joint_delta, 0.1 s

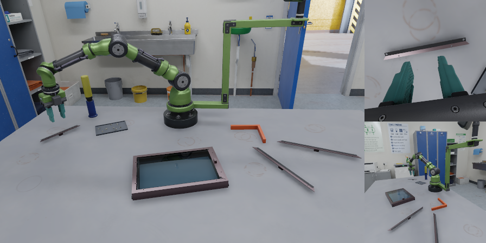R joints 58 50 -20 63 -11 76 -153, 184 -535 99, -7 -11 -99, -83 56 0, 40. Camera 1145 189 581, -88 -14 -45, -14 99 -4

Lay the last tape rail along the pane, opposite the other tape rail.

R500509495500512485496500
